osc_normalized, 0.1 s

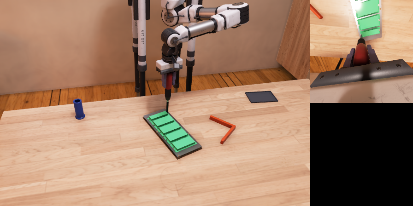R 617 -117 191, -1 -1 -100, 30 -95 0, 35. Base. Camera 1693 -405 894, -79 17 -59, 20 98 0

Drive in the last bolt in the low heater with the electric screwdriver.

[-0.001, -0.002, -0.010, 0.000, 0.000, 0.000, 1.00, 0.000, 0.000, 0.000]
